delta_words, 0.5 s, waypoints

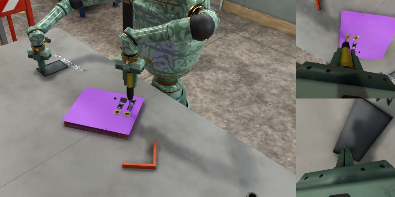R -547 957 1432, 0 100 0, 99 0 -15, 2. L -45 769 1060, 1 100 0, -93 1 36, 30. Base. Camera 972, 3 63 78, 100 -4 0

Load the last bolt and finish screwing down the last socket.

R down 1 close 2 L right 1 down 8 close 10 B500500500
